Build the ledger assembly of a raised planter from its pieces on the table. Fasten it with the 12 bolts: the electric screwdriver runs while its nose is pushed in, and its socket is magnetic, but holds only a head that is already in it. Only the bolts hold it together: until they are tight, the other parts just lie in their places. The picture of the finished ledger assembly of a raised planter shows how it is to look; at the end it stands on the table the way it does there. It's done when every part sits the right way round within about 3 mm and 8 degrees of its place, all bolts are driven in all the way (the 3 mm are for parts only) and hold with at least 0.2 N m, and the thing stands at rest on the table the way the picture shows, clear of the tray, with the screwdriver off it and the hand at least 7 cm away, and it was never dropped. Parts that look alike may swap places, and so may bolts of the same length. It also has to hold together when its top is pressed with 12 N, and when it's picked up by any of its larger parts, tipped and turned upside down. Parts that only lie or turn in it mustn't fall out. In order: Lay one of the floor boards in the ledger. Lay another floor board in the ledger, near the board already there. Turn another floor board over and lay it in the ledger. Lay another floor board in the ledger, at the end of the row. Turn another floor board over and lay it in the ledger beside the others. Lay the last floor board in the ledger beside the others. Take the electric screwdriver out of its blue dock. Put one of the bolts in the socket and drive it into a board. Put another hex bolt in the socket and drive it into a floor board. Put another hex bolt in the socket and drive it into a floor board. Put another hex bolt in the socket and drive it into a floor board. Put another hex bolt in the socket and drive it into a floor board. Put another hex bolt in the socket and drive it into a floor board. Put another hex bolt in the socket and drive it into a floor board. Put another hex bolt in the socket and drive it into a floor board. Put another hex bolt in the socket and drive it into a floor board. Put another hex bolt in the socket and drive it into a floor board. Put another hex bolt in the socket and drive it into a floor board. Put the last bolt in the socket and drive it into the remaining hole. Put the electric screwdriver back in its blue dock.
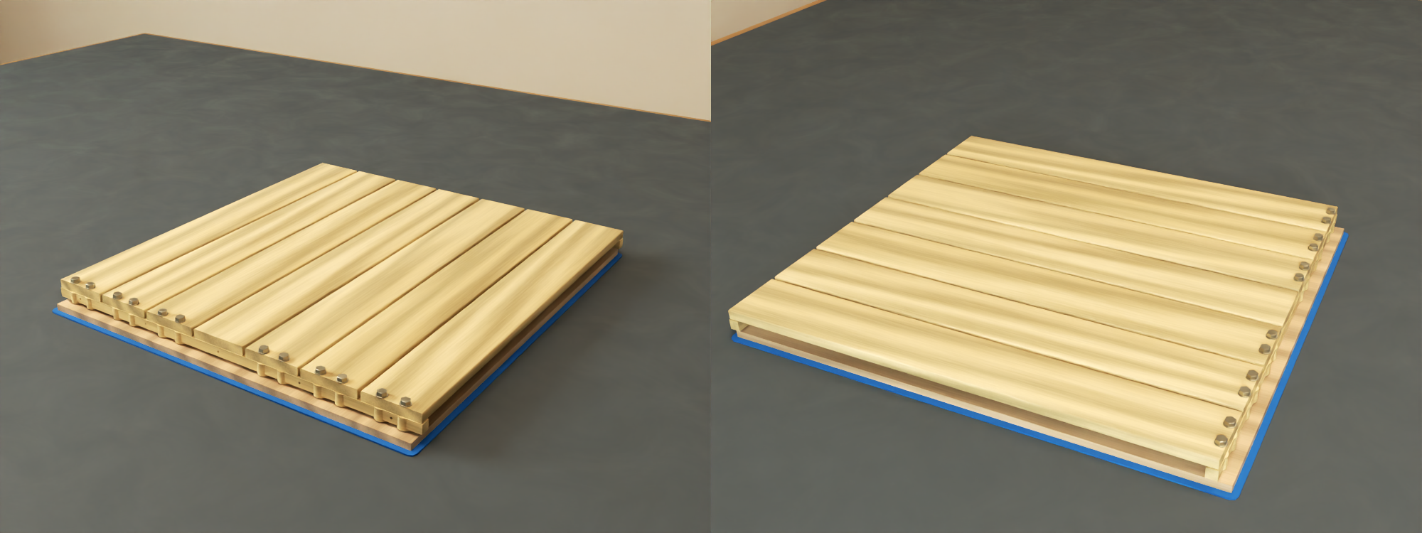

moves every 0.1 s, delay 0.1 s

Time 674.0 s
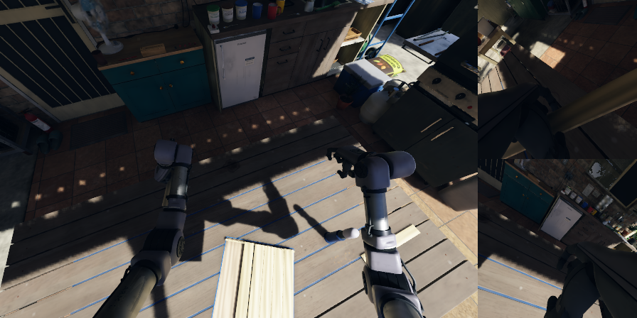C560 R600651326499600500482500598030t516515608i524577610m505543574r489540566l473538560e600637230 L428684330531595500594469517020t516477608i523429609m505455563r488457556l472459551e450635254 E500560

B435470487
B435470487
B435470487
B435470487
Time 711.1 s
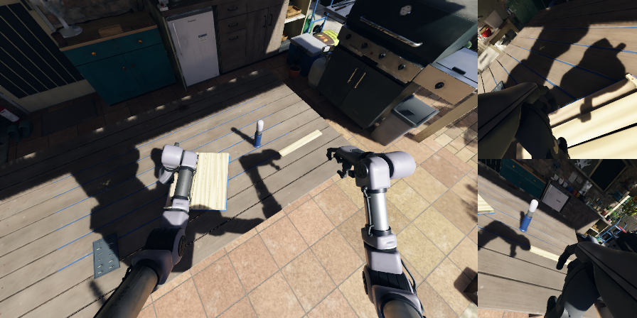C560 R592653332500600500480500598030t516515608i524577610m505543574r489540566l473538560e594639236 L420694336527596504594473519030t515485609i524422609m505456574r489460566l473462559e445636259 E500560

B550519564
B552520567
B551520566
B547518562
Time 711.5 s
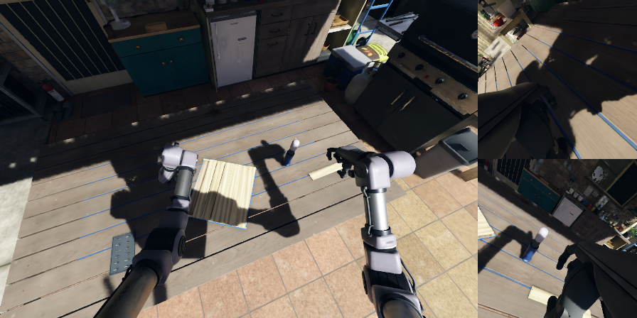C560 R592651335499600500479500598030t516515608i524577610m505543574r489540566l473538560e595637239 L420692337527596505594473520030t515485609i524422609m505456574r489460566l473462559e446634259 E500560

B540515552
B530511539
B518506524
hold
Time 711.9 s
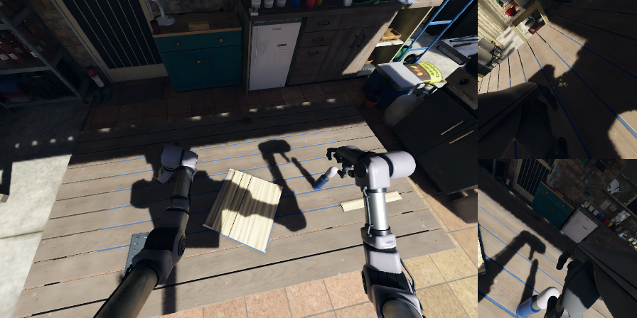C560 R593652329500600500482500598030t516515608i524577610m505543574r489540566l473538560e593639233 L421694336527596504595473517030t515485609i524422609m505456574r489460566l473462559e445636257 E500560

hold
hold
hold
hold
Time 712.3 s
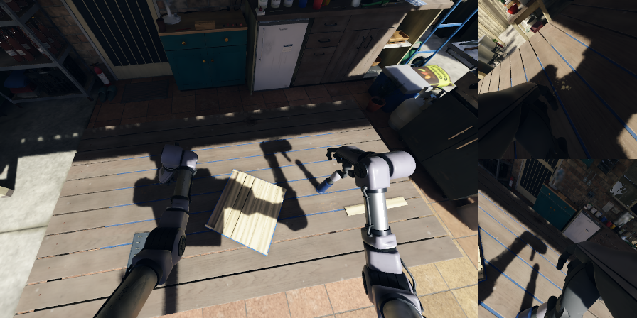C560 R596653329499600500481500598030t516515608i524577610m505543574r489540566l473538560e596639232 L423694334527596504595473518030t515485609i524422609m505456574r489460566l473462559e448636256 E500560

hold
hold
hold
hold
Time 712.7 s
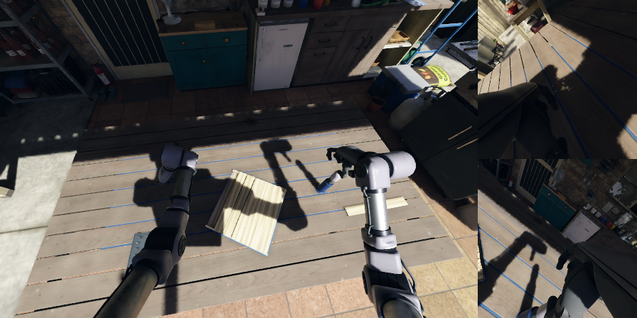C560 R596653329499600500481500598030t516515608i524577610m505543574r489540566l473538560e596639232 L423694334527596504595473518030t515485609i524422609m505456574r489460566l473462559e448636256 E500560

hold
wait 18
R509500500499501500500 L498496500501505501500
R523500500498502499500 L495491499501512501500
R537501499497503498500 L495488498502516502500
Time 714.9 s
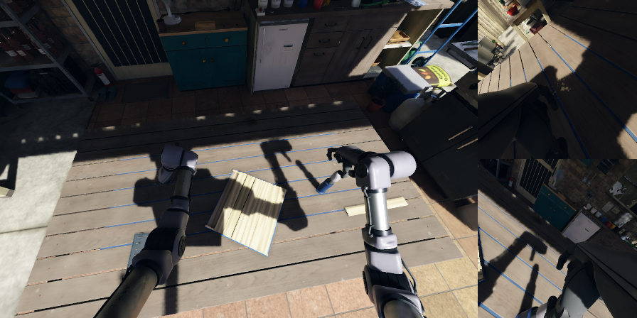C560 R597653329499600499481501598030t516515608i524577610m505543574r489540566l473538560e598639232 L423693334526596504595474515030t515485609i524422609m505456574r489460566l473462559e448637255 E500560

R546504498497503499500 L494487498502517502500
R549508495497503499500 L494487498502518502500
R547512492498503499500 L495487499502518502500
R546515489499504499500 L494486498502518502500
